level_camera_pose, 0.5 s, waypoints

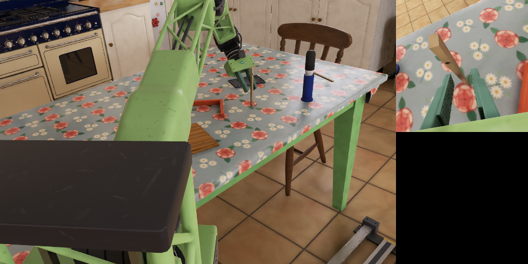R 169 562 1274, 34 71 -62, -87 0 -49, 30. Base. Camera 633, -4 50 87, 100 7 0
R542640568534571438413500451030 B500500500

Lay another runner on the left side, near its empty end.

R542640568534571438413500451000
